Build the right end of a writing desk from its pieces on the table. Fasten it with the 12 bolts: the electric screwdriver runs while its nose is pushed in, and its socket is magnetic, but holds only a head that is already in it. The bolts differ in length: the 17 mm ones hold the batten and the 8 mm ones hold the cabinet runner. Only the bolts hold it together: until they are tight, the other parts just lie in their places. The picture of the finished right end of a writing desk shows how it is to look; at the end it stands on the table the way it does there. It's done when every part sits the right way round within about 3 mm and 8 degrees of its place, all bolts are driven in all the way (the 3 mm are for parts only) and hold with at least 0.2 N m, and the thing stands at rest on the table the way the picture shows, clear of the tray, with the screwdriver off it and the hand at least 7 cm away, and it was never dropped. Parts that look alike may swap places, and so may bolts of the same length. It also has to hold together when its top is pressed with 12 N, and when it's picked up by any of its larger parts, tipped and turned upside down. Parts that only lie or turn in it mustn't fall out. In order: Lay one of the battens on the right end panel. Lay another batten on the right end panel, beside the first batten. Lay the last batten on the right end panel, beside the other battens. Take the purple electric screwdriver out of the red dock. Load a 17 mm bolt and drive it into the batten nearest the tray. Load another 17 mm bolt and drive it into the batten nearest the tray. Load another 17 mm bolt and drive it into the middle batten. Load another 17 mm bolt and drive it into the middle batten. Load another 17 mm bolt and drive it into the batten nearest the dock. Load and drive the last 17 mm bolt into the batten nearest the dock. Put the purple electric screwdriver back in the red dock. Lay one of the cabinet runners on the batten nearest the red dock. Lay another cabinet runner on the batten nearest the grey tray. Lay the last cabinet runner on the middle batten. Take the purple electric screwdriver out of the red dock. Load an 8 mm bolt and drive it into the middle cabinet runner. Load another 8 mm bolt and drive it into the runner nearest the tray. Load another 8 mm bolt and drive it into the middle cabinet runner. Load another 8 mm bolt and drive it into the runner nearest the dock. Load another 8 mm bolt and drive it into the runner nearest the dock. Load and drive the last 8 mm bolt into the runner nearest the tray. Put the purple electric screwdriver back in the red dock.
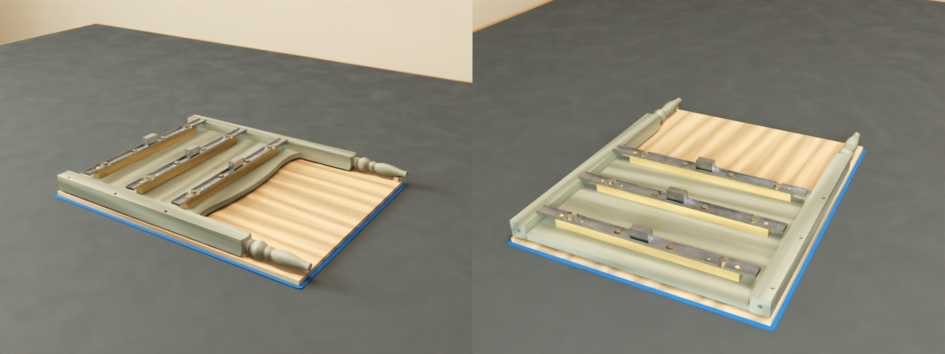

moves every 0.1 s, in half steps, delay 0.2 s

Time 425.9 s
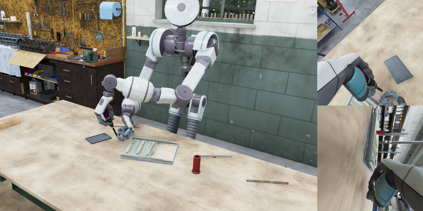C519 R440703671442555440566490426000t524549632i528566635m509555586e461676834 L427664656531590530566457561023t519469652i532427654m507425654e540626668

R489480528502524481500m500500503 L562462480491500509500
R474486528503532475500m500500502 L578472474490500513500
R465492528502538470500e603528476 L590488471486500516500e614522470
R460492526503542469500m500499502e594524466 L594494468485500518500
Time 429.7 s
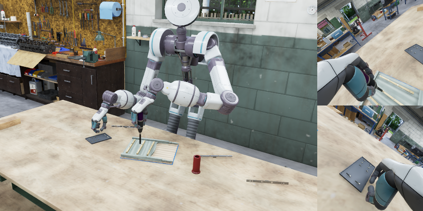C519 R403706701499600500433499425000t524544633i527573635m509554593e473682818 L475664640502600504573496569023t519469652i532427654m507425654e606634660

L500502500
hold
L499498502
L499498502
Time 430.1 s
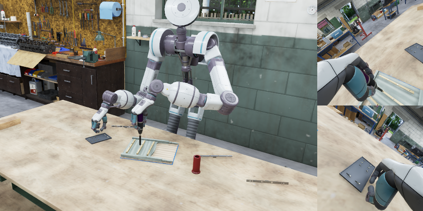C519 R403706701499600500433499425000t524544633i527573635m509554593e473682818 L475666639502600504573496569023t519469652i532427654m507425654e607634660

hold
hold
hold
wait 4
L500500500
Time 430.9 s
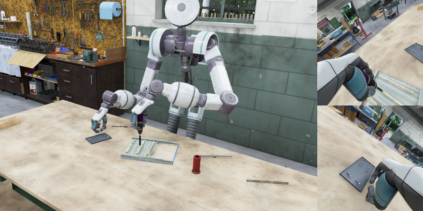C519 R403706701499600500433499425000t524544633i527573635m509554593e473682818 L475666640502600504573496569023t519469652i532427654m507425654e606634660

L500502500
L502506501
L502506501
L502508501
L499506502
